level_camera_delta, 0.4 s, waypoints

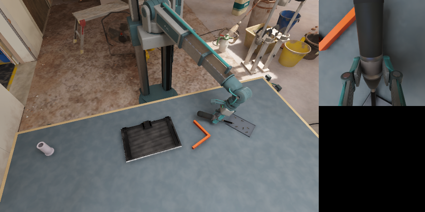R 304 860 566, -36 93 3, 10 0 99, 34. Base. Camera 909, -2 79 61, 100 3 0

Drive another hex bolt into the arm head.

R586498487500500501466
